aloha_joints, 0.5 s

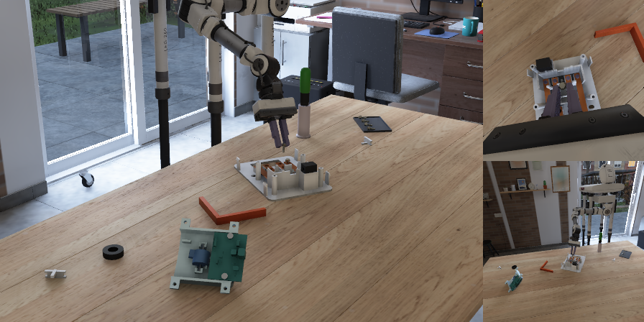R joints 100 95 -109 94 71 -39 34, 654 -511 113, 50 -31 -80, -48 -88 4, 13. Torso joints 671. Base. Camera 1671 -1985 779, -57 73 -37, 79 62 0
[1.747, 1.655, -1.907, 1.637, 1.239, -0.678, 0.587, 0.12, 0.671, 0.000, 0.000, 0.000]

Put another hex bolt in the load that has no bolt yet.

[1.743, 1.571, -1.950, 1.566, 1.186, -0.604, 0.581, 0.00, 0.670, 0.000, 0.000, 0.000]
